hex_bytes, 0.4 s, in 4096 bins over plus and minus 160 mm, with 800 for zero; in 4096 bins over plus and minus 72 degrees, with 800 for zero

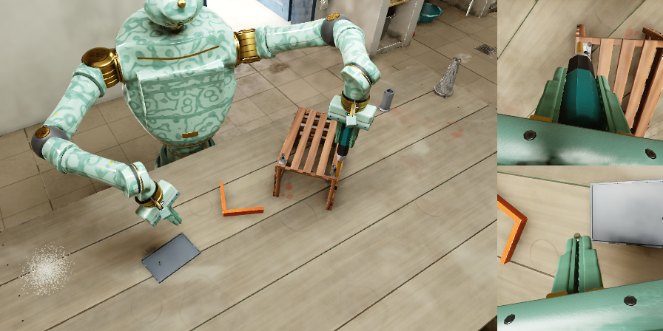R -198 915 672, 37 92 11, -56 31 -77, 2. L 269 737 811, 1 100 0, -88 1 48, 29. Base. Camera 1038, 0 72 70, 100 -1 0

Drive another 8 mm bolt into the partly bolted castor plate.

80060570D8878CC439FFF800800800800800800FFD800800800
